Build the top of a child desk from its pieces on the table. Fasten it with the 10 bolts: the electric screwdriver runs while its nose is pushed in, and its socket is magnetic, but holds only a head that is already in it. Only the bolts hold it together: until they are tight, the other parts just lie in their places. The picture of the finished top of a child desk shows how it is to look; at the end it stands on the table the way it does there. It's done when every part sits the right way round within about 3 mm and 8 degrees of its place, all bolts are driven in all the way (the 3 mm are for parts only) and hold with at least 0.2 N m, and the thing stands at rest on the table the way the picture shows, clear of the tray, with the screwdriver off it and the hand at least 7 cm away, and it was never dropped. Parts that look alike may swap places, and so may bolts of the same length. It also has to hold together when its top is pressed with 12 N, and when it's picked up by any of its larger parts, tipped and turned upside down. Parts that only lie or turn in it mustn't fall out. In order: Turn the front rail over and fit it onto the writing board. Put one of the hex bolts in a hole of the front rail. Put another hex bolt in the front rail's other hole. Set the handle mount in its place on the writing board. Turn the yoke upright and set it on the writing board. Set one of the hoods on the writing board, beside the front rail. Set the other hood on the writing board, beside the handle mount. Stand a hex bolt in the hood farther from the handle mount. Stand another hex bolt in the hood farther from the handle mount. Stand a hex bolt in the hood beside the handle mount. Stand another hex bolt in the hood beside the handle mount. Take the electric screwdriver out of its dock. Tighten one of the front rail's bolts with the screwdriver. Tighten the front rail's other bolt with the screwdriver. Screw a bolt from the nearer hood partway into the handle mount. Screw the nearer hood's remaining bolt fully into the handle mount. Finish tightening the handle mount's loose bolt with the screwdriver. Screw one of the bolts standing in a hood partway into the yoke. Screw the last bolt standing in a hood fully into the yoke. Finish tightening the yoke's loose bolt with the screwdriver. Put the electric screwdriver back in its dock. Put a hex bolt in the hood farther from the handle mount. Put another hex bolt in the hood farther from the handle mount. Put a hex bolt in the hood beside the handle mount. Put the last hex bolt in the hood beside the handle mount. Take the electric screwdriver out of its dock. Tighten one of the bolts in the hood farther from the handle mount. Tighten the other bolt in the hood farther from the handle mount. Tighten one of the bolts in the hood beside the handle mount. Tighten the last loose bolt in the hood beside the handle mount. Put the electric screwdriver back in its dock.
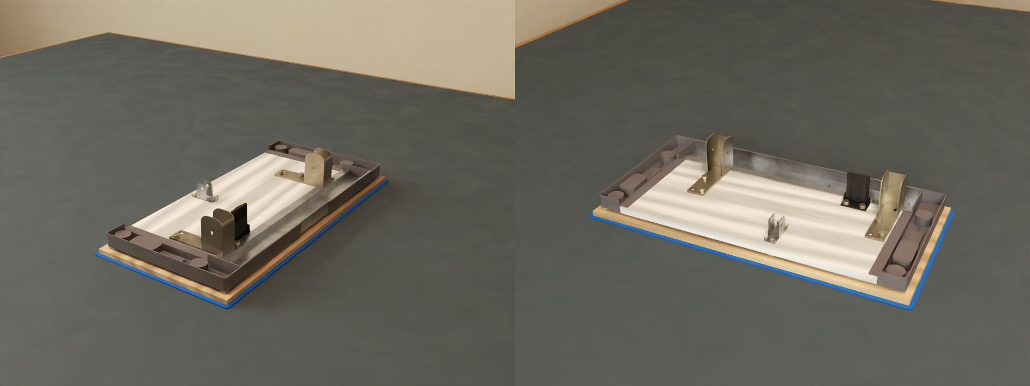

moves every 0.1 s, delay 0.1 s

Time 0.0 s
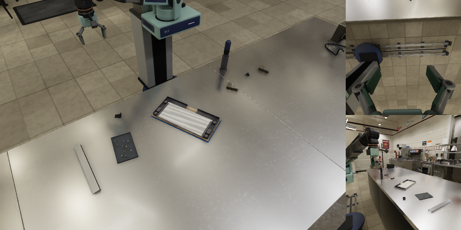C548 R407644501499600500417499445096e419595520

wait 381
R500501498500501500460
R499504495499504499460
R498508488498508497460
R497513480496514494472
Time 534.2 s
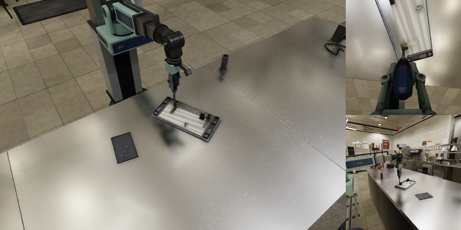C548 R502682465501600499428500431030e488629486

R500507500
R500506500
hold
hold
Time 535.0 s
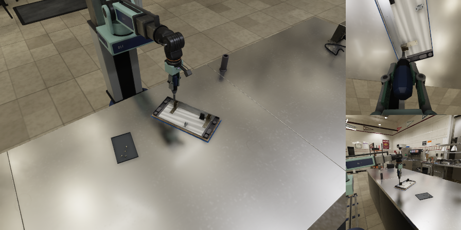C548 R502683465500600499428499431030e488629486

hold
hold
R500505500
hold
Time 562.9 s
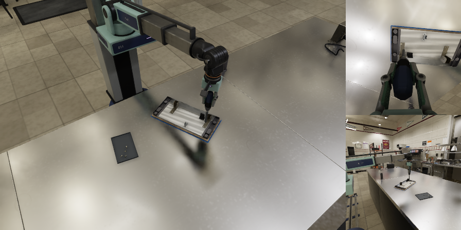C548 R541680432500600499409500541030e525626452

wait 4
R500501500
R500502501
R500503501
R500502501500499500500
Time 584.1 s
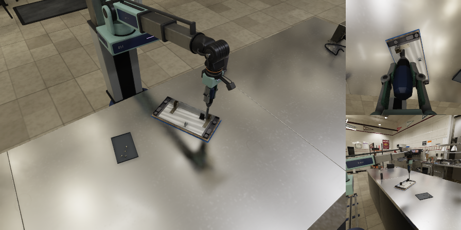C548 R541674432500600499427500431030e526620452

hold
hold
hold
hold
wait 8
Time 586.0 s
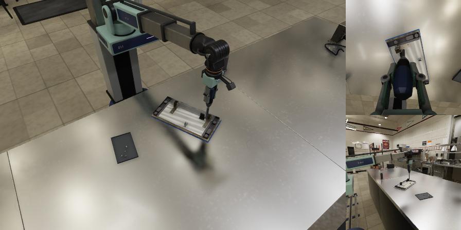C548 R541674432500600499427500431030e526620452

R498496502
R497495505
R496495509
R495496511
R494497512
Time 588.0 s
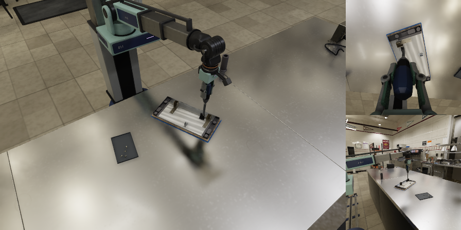C548 R538673438500600499427500431030e523620458

hold
hold
hold
hold
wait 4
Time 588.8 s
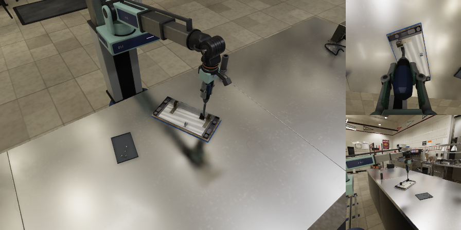C548 R538673438500600499427500431030e523620458

hold
hold
hold
hold
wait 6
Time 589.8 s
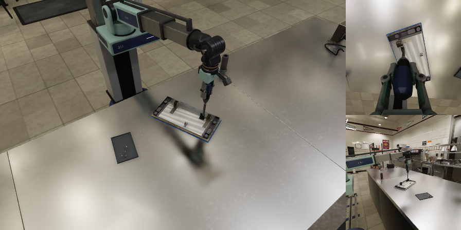C548 R538673438500600499427500431030e522620458

hold
hold
hold
hold
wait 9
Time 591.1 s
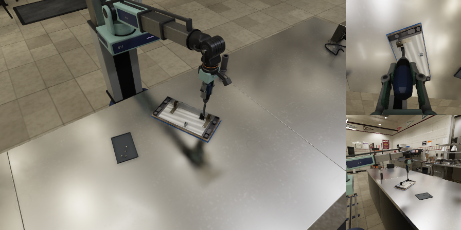C548 R538673438500600499427500431030e522620458

hold
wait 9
R500503500
R500509500
R500513500
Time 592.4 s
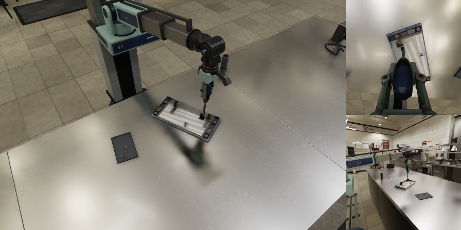C548 R538675438500600499427500431030e523621458

R500513500
R500510500
R501508500
R501506501
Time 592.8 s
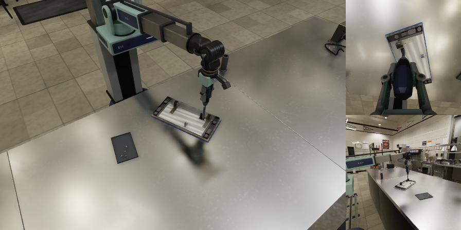C548 R538678438500600499428500431030e523624458

R500504501
hold
hold
hold
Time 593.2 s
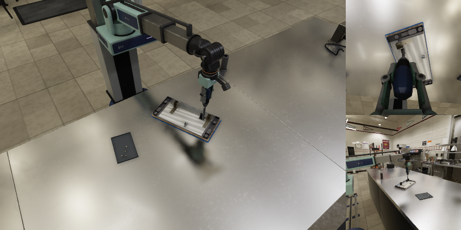C548 R538679438500600499428500431030e523625458

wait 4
R500499501
R501499501
hold
R501500501
hold
hold
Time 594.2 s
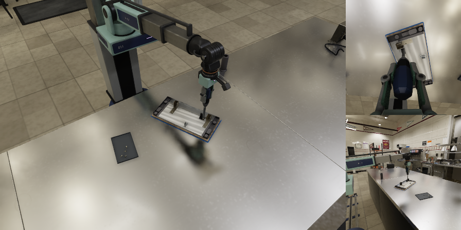C548 R539679439500600499428500431030e523625458

hold
hold
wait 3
R499499500
hold
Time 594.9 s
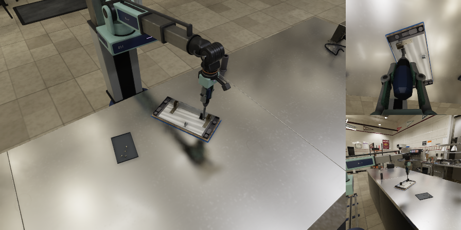C548 R539680439500600499428500431030e523626458

hold
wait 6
R500501501
R500504501
R500506500
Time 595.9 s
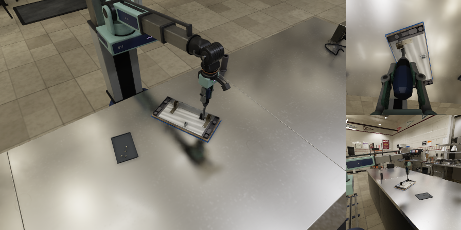C548 R538680439500600499428500431030e523626458

R500506500
hold
R500499500
hold
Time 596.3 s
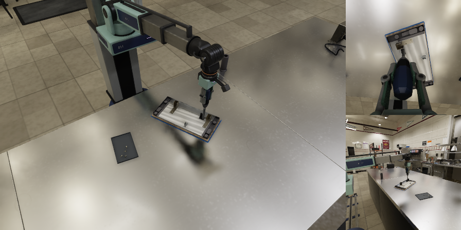C548 R538681439500600499428500431030e523627458

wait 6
R500500500
R501500499
hold
hold
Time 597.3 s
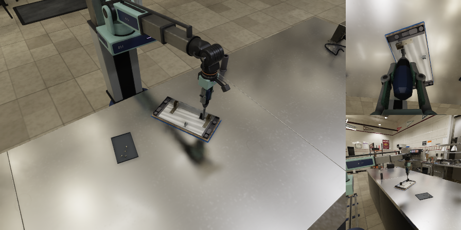C548 R539681439500600499428500431030e523627458

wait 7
R500501500
R499502500
R499504501
R500505500
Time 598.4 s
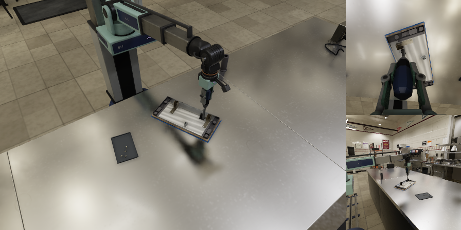C548 R539682439500600499428500431030e523627458

R500505500
hold
R500504500
hold
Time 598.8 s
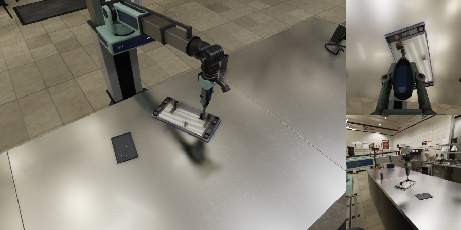C548 R539682439500600499428500431030e523628458

hold
hold
hold
hold
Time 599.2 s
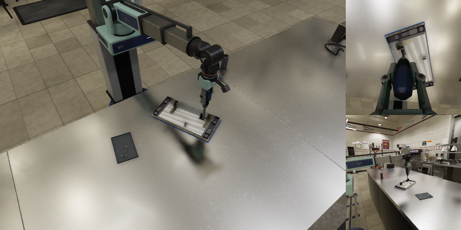C548 R539682439500600499428500431030e523628458

R500504500
hold
hold
hold
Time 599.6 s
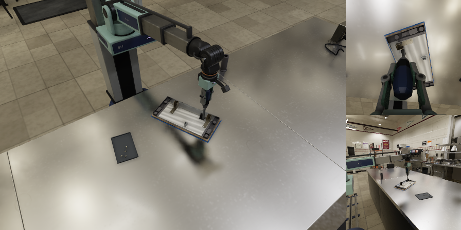C548 R539682439500600499428500431030e523628458

hold
hold
hold
hold
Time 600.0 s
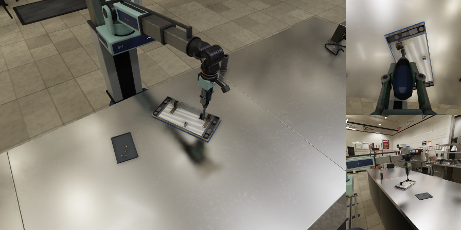C548 R539682439500600499428500431030e523628458

hold
R500502500
R500500500
R500499500
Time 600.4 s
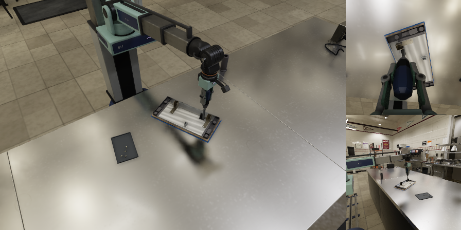C548 R539682439500600499428500431030e523628458

hold
hold
hold
hold
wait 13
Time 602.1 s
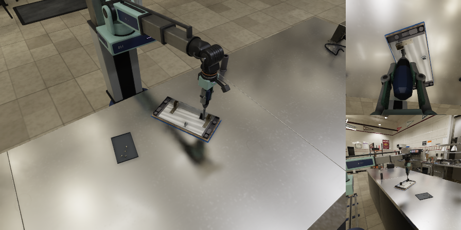C548 R539682439500600499428500431030e523628458

hold
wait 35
R500500500
R500499500
R500497500
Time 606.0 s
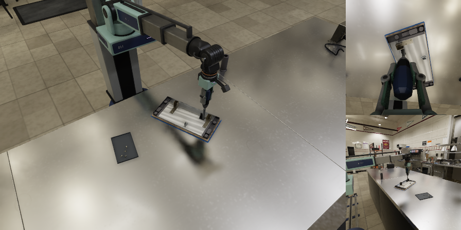C548 R539682439500600499428500431030e523628458

R500493500
R499490499500502500500
R500486497500507500500
R500486494500513500500
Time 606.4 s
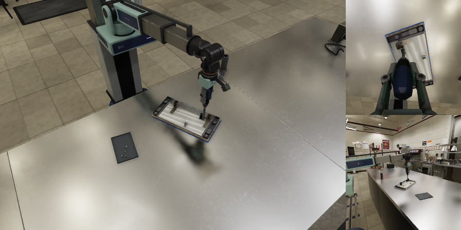C548 R538679438500600499426500433030e523625458

R501487491500521500500
R501488489500528500500
R502490487500535500500
R502492486500540500500
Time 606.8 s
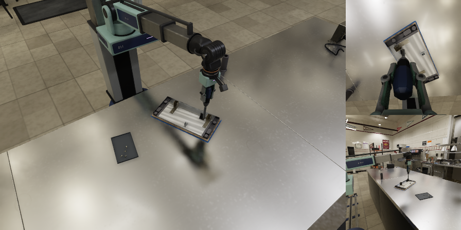C548 R539676435500600499409500457030e523622455

R503494485500543500500
R502495485500544500500
R502496485500542500500
R502496487500538500500
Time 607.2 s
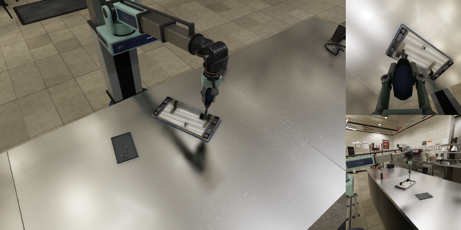C548 R540674429500600499400500506030e524621450

R502498489500532500500
R502499492499524500500
R501500494499516500500
R500500497500510500500
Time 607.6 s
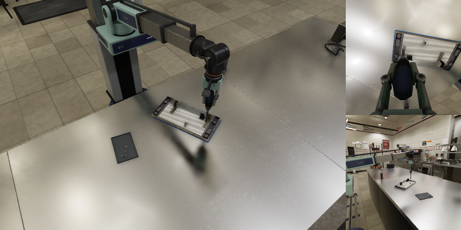C548 R540674426500600499408500539030e525620447

hold
hold
hold
hold
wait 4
